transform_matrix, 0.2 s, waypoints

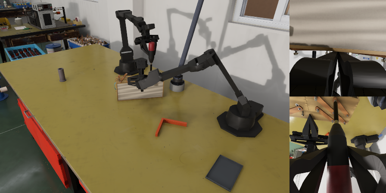R 178 -71 269, 19 70 -69, -96 28 1, 36. L 273 -65 135, -57 -76 -31, 80 -60 -1, 0. Camera 1002 781 664, -58 -64 -50, -74 67 1
right matrix: -0.199 -0.961 0.193 0.178 -0.658 0.277 0.700 -0.071 -0.726 0.013 -0.687 0.269; gripper: 0.036
left matrix: 0.177 0.800 -0.573 0.273 0.258 -0.600 -0.757 -0.065 -0.950 -0.013 -0.313 0.135; gripper: 0.000

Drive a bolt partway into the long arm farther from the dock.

right matrix: -0.199 -0.961 0.193 0.178 -0.656 0.277 0.702 -0.071 -0.728 0.013 -0.685 0.275; gripper: 0.026
left matrix: 0.178 0.800 -0.573 0.273 0.258 -0.600 -0.758 -0.065 -0.950 -0.013 -0.313 0.135
